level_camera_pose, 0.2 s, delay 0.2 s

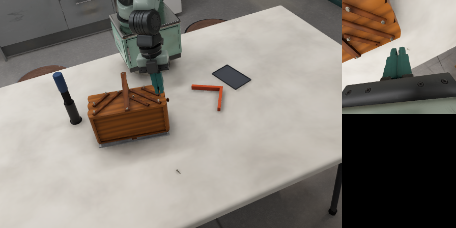R -93 695 820, 9 97 -21, 99 -10 -3, 5. Camera 920, -5 70 71, 100 8 0
R477674455509597479599490497005

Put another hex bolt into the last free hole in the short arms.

R469676457491591460589489455000
